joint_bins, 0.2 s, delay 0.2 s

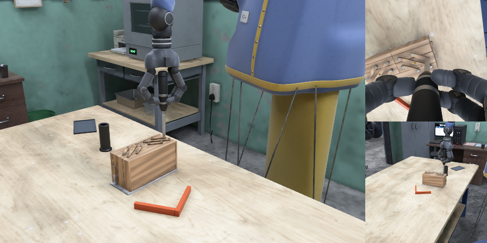R joints 118 10 -116 124 -54 8 22, 551 98 234, 3 8 -100, -100 1 -3, 15, tips 0 -24 159, 15 15 158, -15 14 159. Torso joints 714. Base. Camera 939 1100 593, -39 -85 -37, -91 41 0

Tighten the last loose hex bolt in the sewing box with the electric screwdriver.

127 128 128 128 128 127 128 1 128 128 128 128 128 128 128 128 128 128 128 128 128
